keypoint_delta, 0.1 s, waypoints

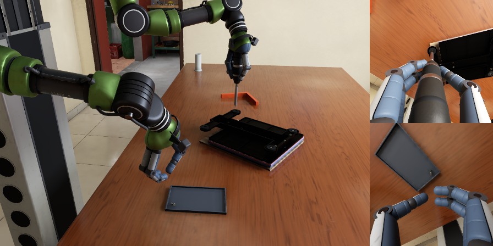R -55 433 622, 0 100 0, -68 0 -73, 10, tips 0 -14 129, 12 13 130, -12 13 131. L 183 319 1078, -2 100 1, 48 2 -88, 19, tips 0 21 145, 12 -16 146, -12 -14 145. Base. Camera 511, -1 42 91, 100 2 0

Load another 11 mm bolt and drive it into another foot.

R500504500498500497504500504t500500500i500500500m500500500 L500503499493501514507501489t500468483i500528486m500520491 B500500500
